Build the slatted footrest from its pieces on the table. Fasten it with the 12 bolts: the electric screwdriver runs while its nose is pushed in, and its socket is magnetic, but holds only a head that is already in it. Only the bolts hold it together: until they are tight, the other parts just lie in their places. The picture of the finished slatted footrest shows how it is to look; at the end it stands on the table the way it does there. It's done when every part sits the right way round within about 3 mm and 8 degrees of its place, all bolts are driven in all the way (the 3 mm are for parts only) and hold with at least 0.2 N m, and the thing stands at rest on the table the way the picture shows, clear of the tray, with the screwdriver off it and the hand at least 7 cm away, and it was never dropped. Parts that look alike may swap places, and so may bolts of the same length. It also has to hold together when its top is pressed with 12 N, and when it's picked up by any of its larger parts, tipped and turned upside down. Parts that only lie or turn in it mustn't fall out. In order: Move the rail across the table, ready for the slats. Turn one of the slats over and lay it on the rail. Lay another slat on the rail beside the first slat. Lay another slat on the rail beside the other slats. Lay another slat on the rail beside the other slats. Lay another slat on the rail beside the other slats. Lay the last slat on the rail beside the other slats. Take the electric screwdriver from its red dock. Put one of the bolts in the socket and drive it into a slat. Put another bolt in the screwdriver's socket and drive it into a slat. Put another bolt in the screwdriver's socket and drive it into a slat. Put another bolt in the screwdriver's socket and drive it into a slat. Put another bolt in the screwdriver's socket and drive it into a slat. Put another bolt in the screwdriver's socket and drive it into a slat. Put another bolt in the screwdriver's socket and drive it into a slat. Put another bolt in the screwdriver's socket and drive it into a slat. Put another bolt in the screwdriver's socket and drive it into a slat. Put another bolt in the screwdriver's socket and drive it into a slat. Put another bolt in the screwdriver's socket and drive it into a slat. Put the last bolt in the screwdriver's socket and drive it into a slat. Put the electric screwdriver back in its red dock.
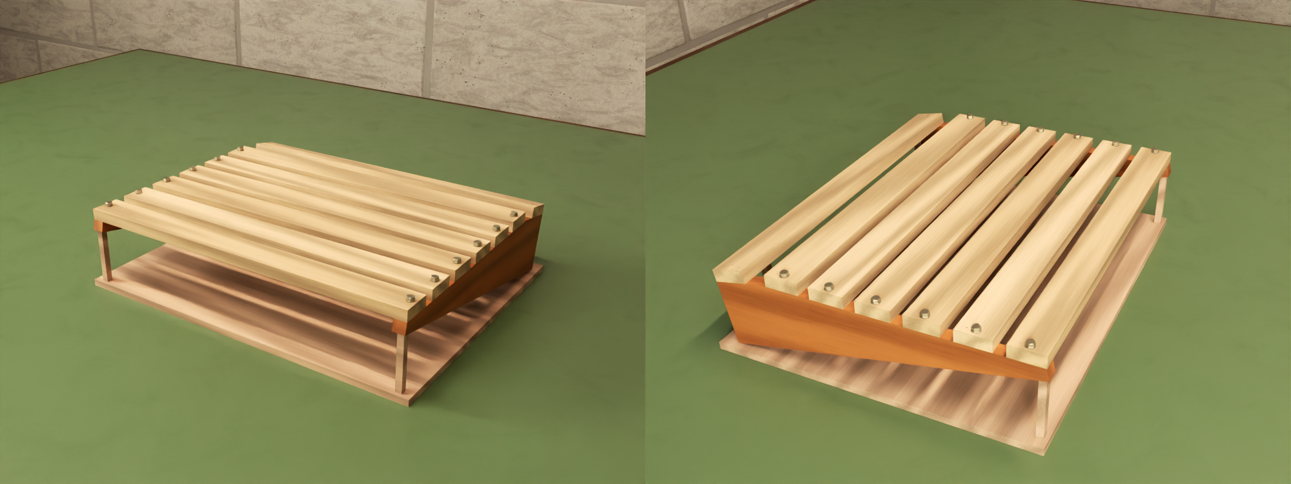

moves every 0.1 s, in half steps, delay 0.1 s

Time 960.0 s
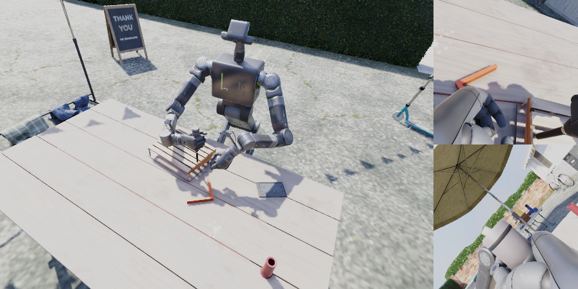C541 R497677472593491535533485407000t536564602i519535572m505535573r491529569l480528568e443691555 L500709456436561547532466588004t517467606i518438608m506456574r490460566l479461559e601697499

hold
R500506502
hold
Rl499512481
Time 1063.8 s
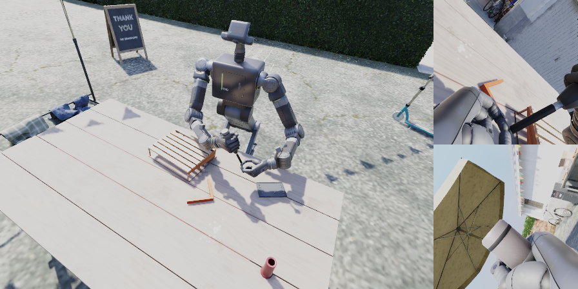C541 R536660453586449504499491400000t536565602i520535572m505533572r492529568l479528567e472700548 L539708453413514547544481588000t517459605i519446607m507455563r490457556l478458551e627704523

hold
Ri503510481 L495492503
Rl499511480 L495492503
L495490503
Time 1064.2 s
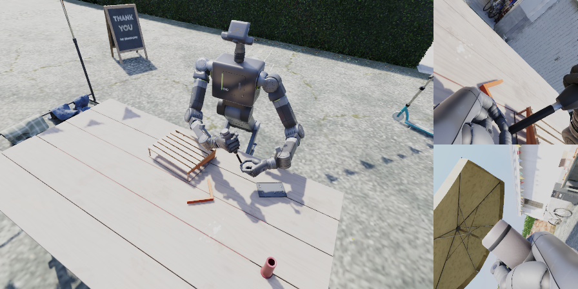C541 R536660453586450504499491400000t536565602i520535572m505533572r491529568l479528567e472700548 L538708453413514547544482588000t517459606i519446607m507455563r490457556l478458551e627704523

hold
hold
hold
L497490503
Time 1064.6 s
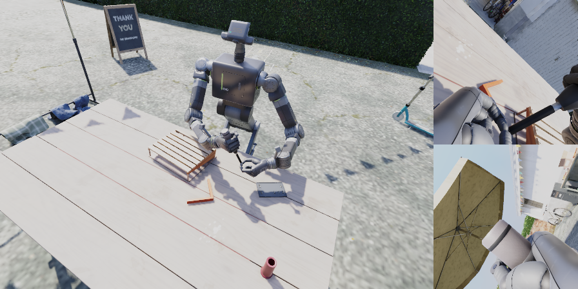C541 R536660453587450504499491400000t536565602i520535572m505533572r491529568l479528567e471700548 L538708453413514547544481588000t517459606i519447607m507455563r490457556l478458551e627704523

hold
hold
Rt497507495
hold
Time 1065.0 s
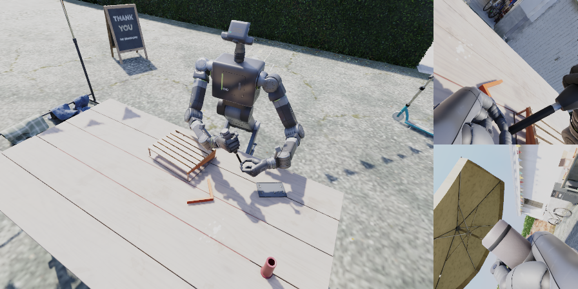C541 R536660453587450504499491400000t537565602i520535572m505533572r491529568l479528567e471700548 L538707453413514547544481588000t517459606i519447607m507455563r490457556l478458551e627704523

Le484512504
hold
hold
hold
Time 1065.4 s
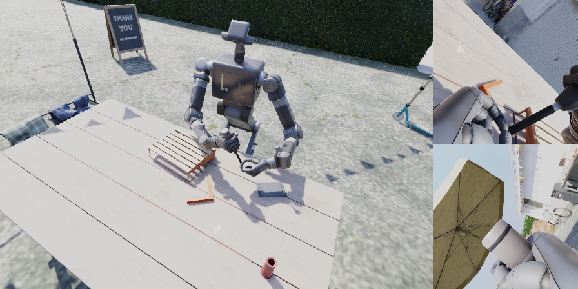C541 R536660453587450504499491400000t536566601i520535572m505533572r491529568l479528567e471700548 L538707453413514547544481588000t517459606i519447607m507455563r490457556l478458551e625705523

Ri502510482
hold
Rt498507496 L497494503
L499496504
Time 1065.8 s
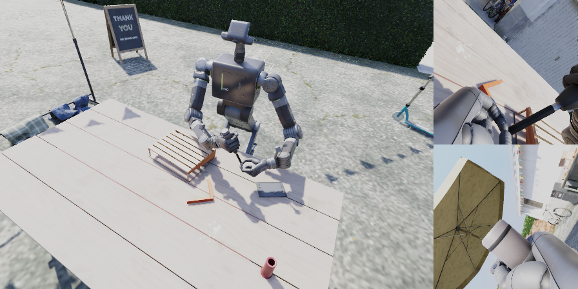C541 R536660453587450504499491400000t536566601i520535572m505533572r491529568l479528567e471700548 L538707453413514547544481588000t517459606i519447607m507455563r490457556l478458551e625705523

L501500504
L503502505i503513491
L503502505
L501502504t502490494i502510493
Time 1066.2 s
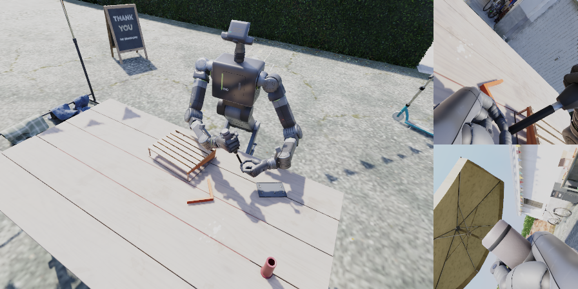C541 R536661453586450504499491400000t537565602i520535572m505533572r491529568l479528567e472700548 L539708453413514547544482588000t517459606i519447607m507455563r490457556l478458551e625706524

Rt497507496 Lt501496498i501504498
R499498504498500500500 L500498502t500501500i500499500
Lt500502500
Lt500503500i500498500
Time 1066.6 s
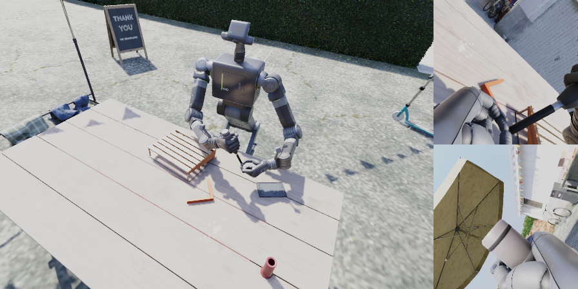C541 R536661453586450504499491400000t537565602i520535572m505533572r491529568l479528567e472700549 L539709453413514547544482588000t518459606i519446607m507455563r490457556l478458551e625706524

Lt500503500i500497500
Rm500509483 Lt500506500i499494500m500500502r500501501l500501501
Li499493500m500501506r500500503l501502503
Rl500511479 Li498493501m500500507r500502506l501502505
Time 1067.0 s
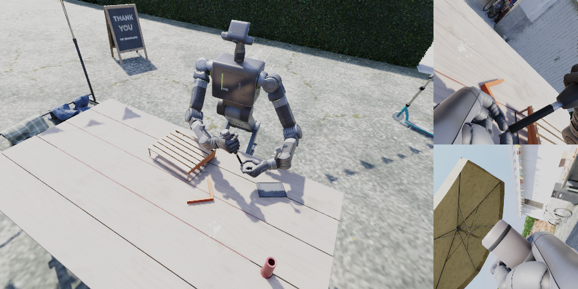C541 R536661453586450504499490400000t537565602i520535572m505533572r491529568l479528567e472700549 L539709453413514547544482588000t518463606i519443607m507455563r490457556l478459551e625706524

Lt500502501i499497501m500500506r500501504
Li500500501m499500506r500503504
L501498502r500502503l500500502
L504498499r500501503
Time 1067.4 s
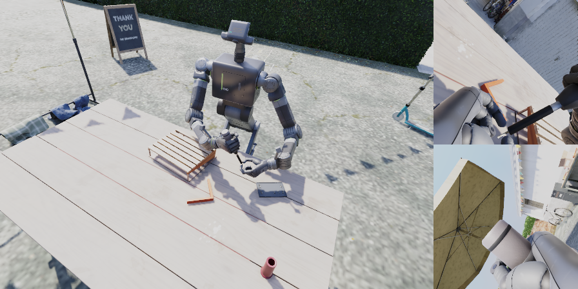C541 R536661453586449504499491400000t537565602i520535572m505533572r491529568l479528567e472701549 L539709453413514547544482588005t518467606i518438608m506456572r490460562l479461556e625706524

L514498495l500500502
R499494504 L520498493500500498500m500500501r500500502l500500502
R495494511499498504500 L522498493501502496500r500499502
R489496520499496506500e466496504 L513498497500506492500
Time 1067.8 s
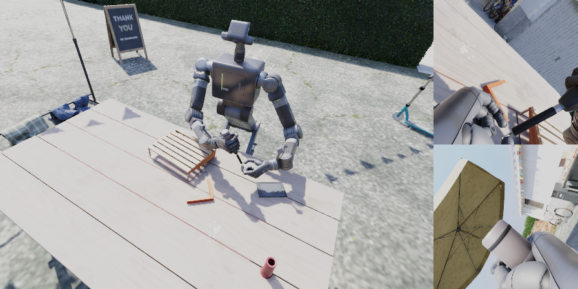C541 R536661453586449504499491400000t537565602i520535572m505533572r491529568l479528567e472701549 L542709452413514547544481588005t518467607i518438608m506457574r490460565l479461559e626704523

R476496537497492512500 L491498510502512484500l500500501
R466496555496488517500l499511480e434502525 L465500524504516476500
R453498573494484523500 L438500540506520468500
R448498586493482527500 L419502552507524465500
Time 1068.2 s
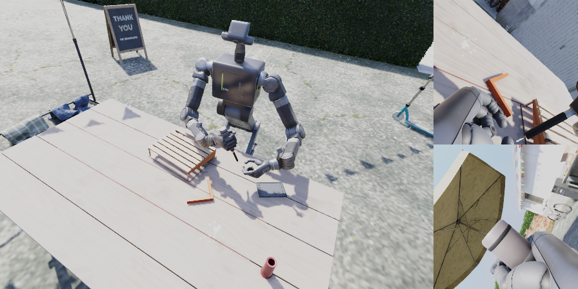C541 R532661460589455509505489401000t537565602i520535572m505533572r491529568l479528567e463701552 L541710453418521553548475584005t518467607i518438608m506457574r490459566l478461560e627702519

R444498591490480531500e404482544 L409502558507526463500
R443500595490478531500e424490549 L408504555505524462500
R449504590493480529500 L417502549505522464500
R454508583493482527500 L429504544504520468500
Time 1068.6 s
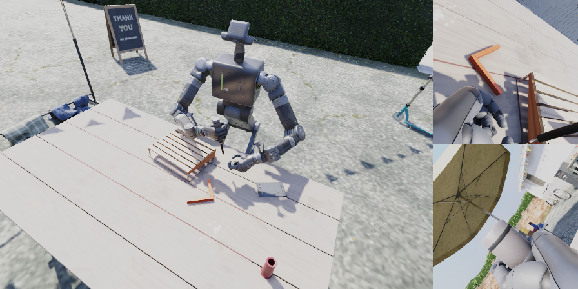C541 R520663480594475524521487403000t537565602i520535572m505533572r491529568l479528567e442699564 L522712466438539568553457573005t518467607i518438608m506457574r490459566l478461560e618697506

R465514567492484523500 L449500532503514478500
R473520551494486517500 L466500522501510486500
R484524531495492511500 L483498510
R492524516499496506500
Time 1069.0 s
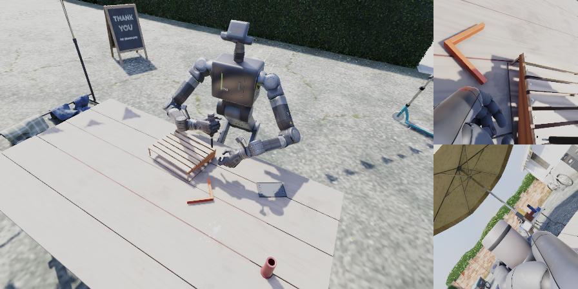C541 R514667491594488533531488406000t537565602i520535572m505533572r491529568l479528567e435697569 L514713472450545574553448567005t518467607i518438608m506457574r490459566l478461560e612696501

R496520507
R497514503498498501500 L501498502500500500500
hold
hold
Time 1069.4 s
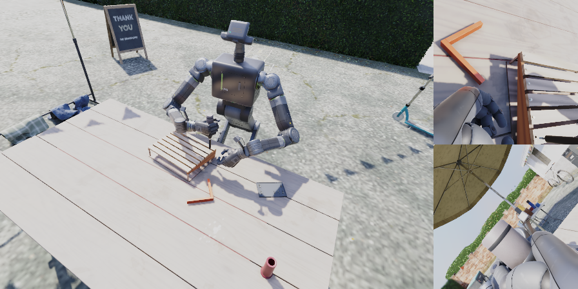C541 R513672493593490535533487407000t537565602i520535572m505533572r491529568l479528567e435698571 L513713472451545575553447567005t518467607i518438608m506457574r490459566l478461560e611696501

R500496502500500502500
hold
hold
hold
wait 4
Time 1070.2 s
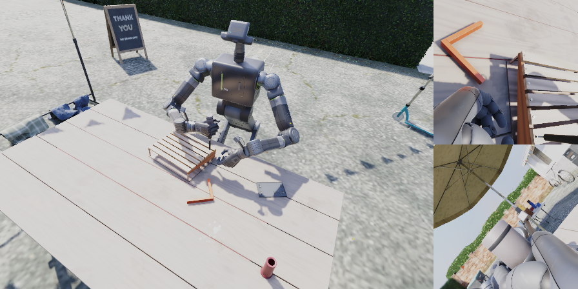C541 R513672493593490535533488407000t537565602i520535572m505533572r491529568l479528567e435698571 L513713472451545575553447567005t518467607i518438608m506457574r490459566l478461560e611696501

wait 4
Rl500511479
hold
hold
hold
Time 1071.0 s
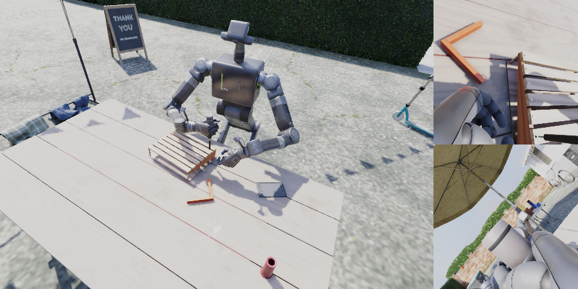C541 R513672493593490535533488407000t537565602i520535572m505533572r491529568l479528567e435698571 L513713472451545575553447567005t518467607i518438608m506457574r490459566l478461560e611696501

hold
hold
R501498502
R501500504
R499502504
R499504504
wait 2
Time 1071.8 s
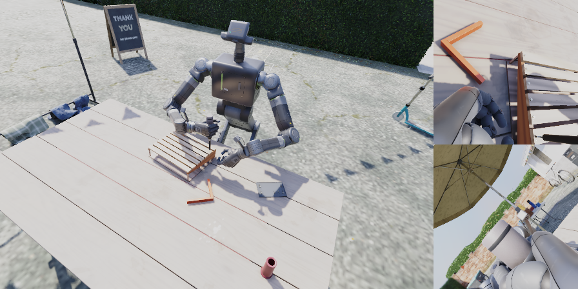C541 R513673494593490535533487407000t537565602i520535572m505533572r491529568l479528567e435698571 L513713472451545575553447567005t518467607i518438608m506457574r490459566l478461560e611696501

hold
Ri501510482
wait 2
R500500502i502510482l499511480
R500506502
R500508502
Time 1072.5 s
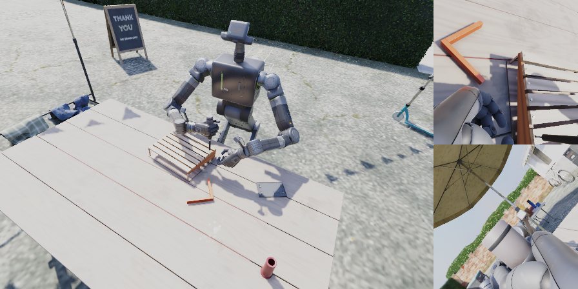C541 R513673493593490535533487407000t536565602i519535572m505533572r491529568l479528567e436699572 L513713472451545575553447567005t518467607i518438608m506457574r490459566l478461560e611696501

R499504504
R499500504
hold
hold
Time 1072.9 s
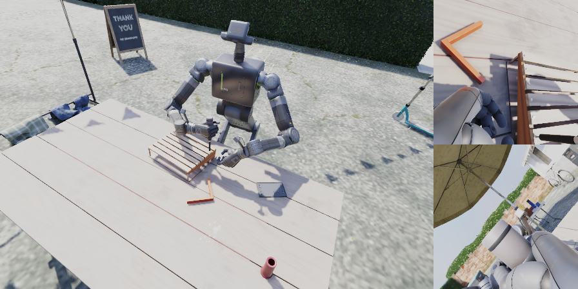C541 R513675494593490535533487407000t536565602i519535572m505533572r491529568l479528567e436699572 L513713472451545575553447567005t518467607i518438608m506457574r490459566l478461560e611696501

Rl500511480
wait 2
R501500502
R501504502
R500506502i503510482
R499506504
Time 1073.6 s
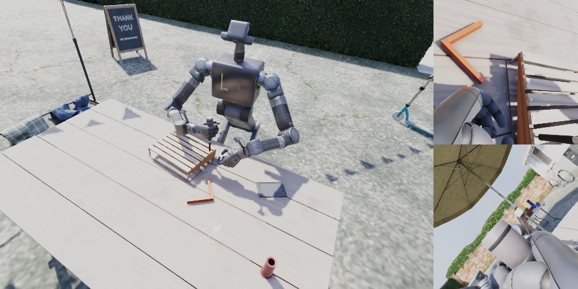C541 R513676494593490535533487407000t536565602i519535572m505533572r491529568l479528567e436699572 L513713472451545575553447567005t518467607i518438608m506457574r490459566l478461560e611696501

R501506504
R501508504
R501508502
R501506502
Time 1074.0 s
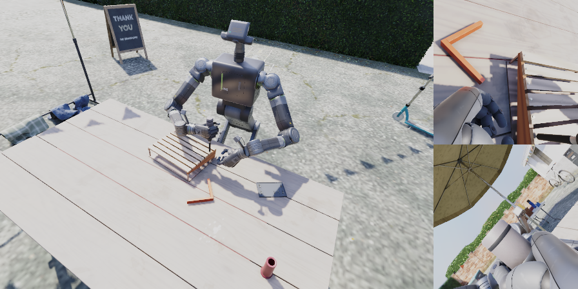C541 R513677494593491535533487407000t537565602i520535572m505533572r491529568l479528567e437700572 L513713472451545575553447567005t518467607i518438608m506457574r490459566l478461560e611696501

R501504502i502510482
hold
Rt497508496
R500504502
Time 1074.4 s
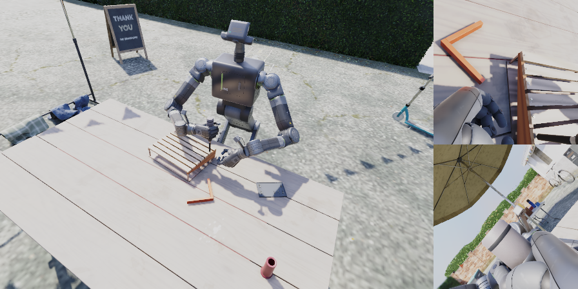C541 R513677494593491535534487407000t537565602i520535572m506533572r491529568l479528567e437700572 L513713472451545575553447567005t518467607i518438608m506457574r490459566l478461560e611696501

hold
hold
hold
R500504502
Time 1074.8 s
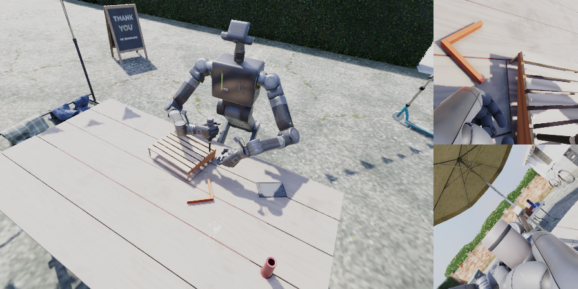C541 R513677494593491535534487407000t537565603i520535572m506533572r491529568l479528567e437700572 L513713472451545575553447567005t518467607i518438608m506457574r490459566l478461560e611696501

hold
hold
R500504502
Rt497508494l499511480
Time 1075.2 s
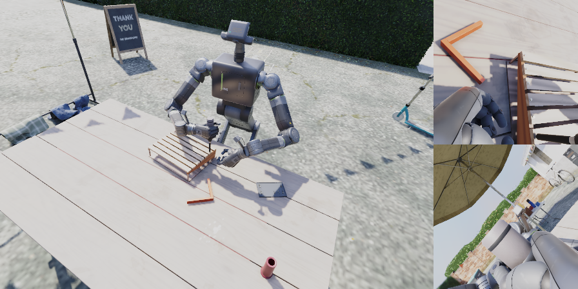C541 R513677494593491535534487407000t537565603i520535572m506533572r491529568l479528567e437700572 L513713472451545575553447567005t518467607i518438608m506457574r490459566l478461560e611696501

R500504502
hold
hold
hold
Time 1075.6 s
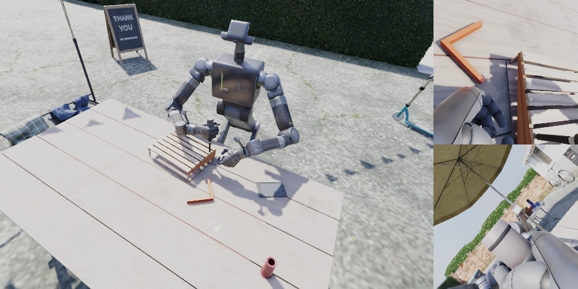C541 R513677494593491535534487407000t536566601i520535572m506533572r491529568l479528567e437700572 L513713472451545575553447567005t518467607i518438608m506457574r490459566l478461560e611696501

hold
Rt497507496
R500504502
R500506502
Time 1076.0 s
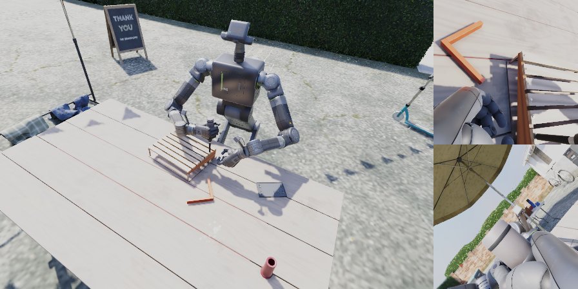C541 R513677494593491535534487407000t536566601i520535572m506533572r491529568l479528567e437700572 L513713472451545575553447567005t518467607i518438608m506457574r490459566l478461560e611696501

hold
R500506502
R500506500
hold
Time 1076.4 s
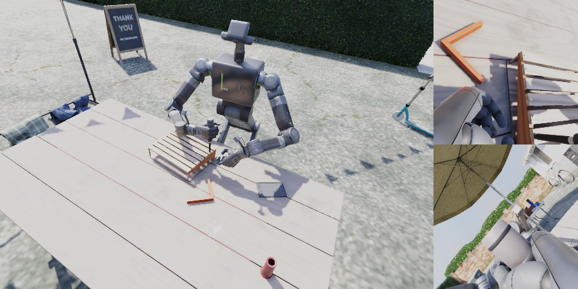C541 R514678494593492535534487407000t536566601i520535572m506533572r491529568l479528567e437700572 L513713472451545575553447567005t518467607i518438608m506457574r490459566l478461560e611696501

R500506502
R500506502
hold
R498506501t497506496
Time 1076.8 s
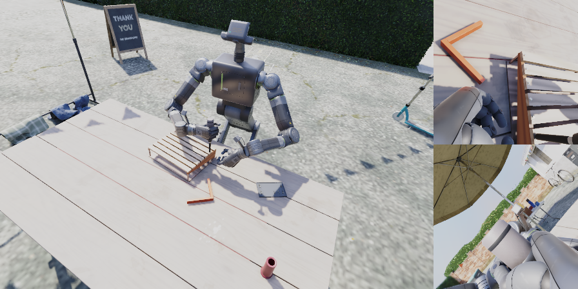C541 R514678494593492535534487407000t536566601i520535572m506533572r491529568l479528567e437700572 L513713472451545575553447567005t518467607i518438608m506457574r490459566l478461560e611696501

hold
R498508501
Rl500511479
R500506500
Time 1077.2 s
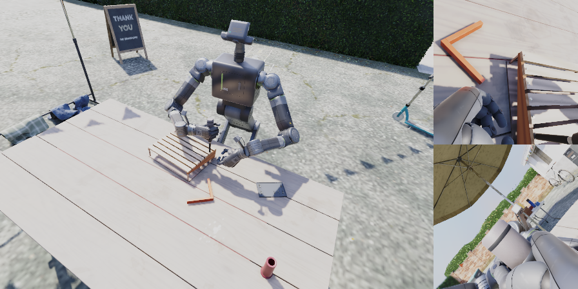C541 R514678494593492535534487407000t536566601i520535572m506533572r491529568l479528567e437700572 L513713472451545575553447567005t518467607i518438608m506457574r490459566l478461560e611696501

hold
hold
R498506501
L500498502
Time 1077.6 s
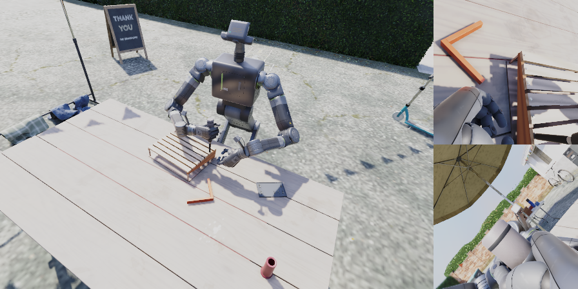C541 R514678494593492535534487407000t536566601i520535572m506533572r491529568l479528567e437700572 L513713472451545575553447567005t518467607i518438608m506457574r490459566l478461560e611696501

Rt498507497
hold
R500508500
hold
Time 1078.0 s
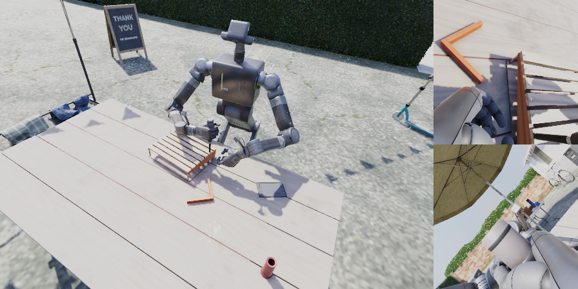C541 R514679494593492535534487407000t537565602i520535572m506533572r491529568l479528567e437700572 L513713472451545575553447567005t518467607i518438608m506457574r490459566l478461560e611696501

R500506502l499511480
hold
R498506501
Rt497507495
